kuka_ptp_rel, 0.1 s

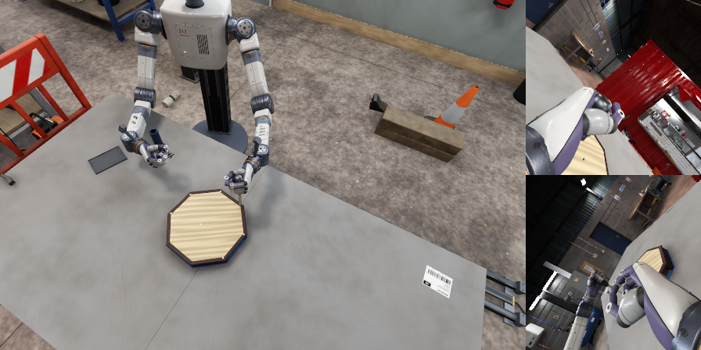R joints 33 7 -14 69 107 -49 12, 662 -5 186, -14 97 19, 99 14 0, 0, tips 18 39 106, 19 52 108, 6 45 62, -10 42 56, -22 42 51. L joints 47 20 -12 55 111 -27 1, 816 234 240, 47 -88 6, -87 -48 -15, 0, tips 36 -63 103, 20 -36 71, 5 -34 71, -9 -30 66, -21 -28 66. Torso joints 631. Base. Camera 1274 380 1048, -54 -1 -84, -9 99 5

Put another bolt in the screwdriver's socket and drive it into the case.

L: PTP_REL {A1 -0.06, A2 -0.21, A3 0.30, A4 -0.29, A5 0.14, A6 -0.20, A7 -0.54}
